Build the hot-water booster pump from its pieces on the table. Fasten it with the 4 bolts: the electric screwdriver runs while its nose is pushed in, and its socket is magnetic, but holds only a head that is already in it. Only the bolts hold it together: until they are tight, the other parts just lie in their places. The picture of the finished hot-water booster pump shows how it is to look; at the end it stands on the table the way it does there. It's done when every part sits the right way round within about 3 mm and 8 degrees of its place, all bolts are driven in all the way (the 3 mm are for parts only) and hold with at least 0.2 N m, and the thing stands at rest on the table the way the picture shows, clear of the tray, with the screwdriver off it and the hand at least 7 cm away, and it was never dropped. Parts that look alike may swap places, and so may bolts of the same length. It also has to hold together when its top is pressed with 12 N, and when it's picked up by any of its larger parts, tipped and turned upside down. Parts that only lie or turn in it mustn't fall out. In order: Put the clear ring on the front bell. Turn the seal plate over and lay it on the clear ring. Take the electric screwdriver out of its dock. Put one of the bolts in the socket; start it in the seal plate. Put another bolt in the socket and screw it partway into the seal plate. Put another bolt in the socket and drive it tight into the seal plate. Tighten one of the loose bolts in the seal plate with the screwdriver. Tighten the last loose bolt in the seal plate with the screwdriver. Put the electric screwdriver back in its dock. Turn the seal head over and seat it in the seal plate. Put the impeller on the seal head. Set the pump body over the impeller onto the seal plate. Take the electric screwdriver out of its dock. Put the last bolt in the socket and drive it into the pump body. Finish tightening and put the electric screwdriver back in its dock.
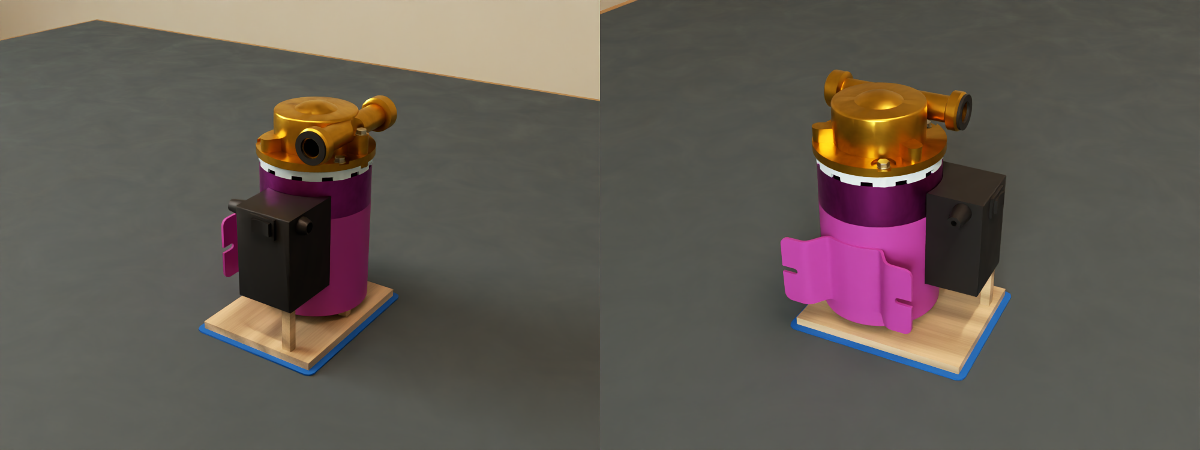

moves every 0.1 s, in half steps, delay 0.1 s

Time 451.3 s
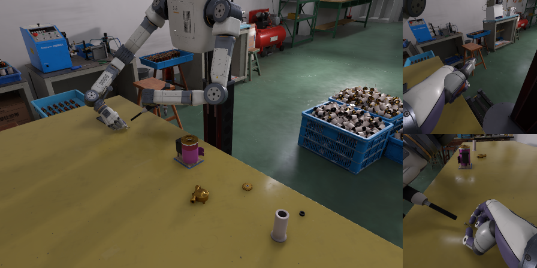C530 R395675576553580528546501411001t517535605i518559607m507543573r490540565l479539559e388602646 L443662602537584539545521413000t566405580i522453581m505456580r488462575l471457574e512620542

R504478501490512524500t500498501i500502501m499500502r500500502l500500501 L543478459
R508486498487514528500i499504502m499500502r500500502l500500502 L558488447
R508490498488516532500m500500502 L565496441
R508494498488516532500m500501501r500500501l500500501 L566498438
R508496498488514530500 L563498441499500498500
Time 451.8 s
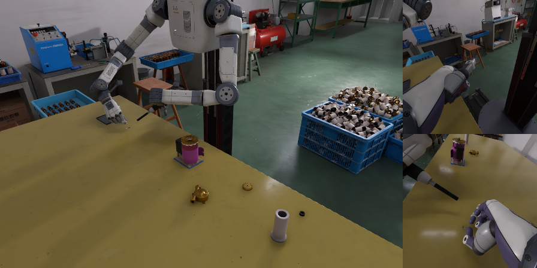C530 R395671575532594514534503406002t518535606i518560607m506543573r490540565l479539559e386598665 L457658588537584539545521413000t566405580i522453581m505456580r488462575l471457574e527617532

R508498498488514530500 L559498444
R506498498487514528500 L553500452
R506498500488512526500 L546504456
R504498501490510524500 L538512465
R504498501491508521500 L527520476
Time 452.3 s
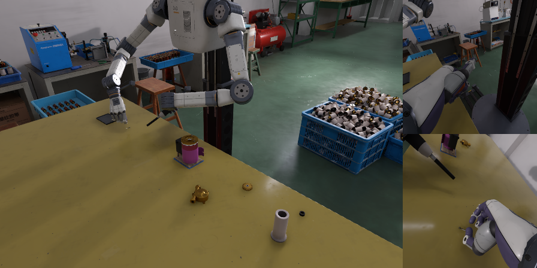C530 R396670574510600502523500403003t518534606i518560608m506544574r490540566l479539559e387597674 L470659576537584539545520413000t566405580i522453581m505456580r488462575l471457574e539612526

R502500499492508517500e506500515 L513526486
R504500499495506512500 L505524495
R504500499498504507500 L500516500
R502500499
hold
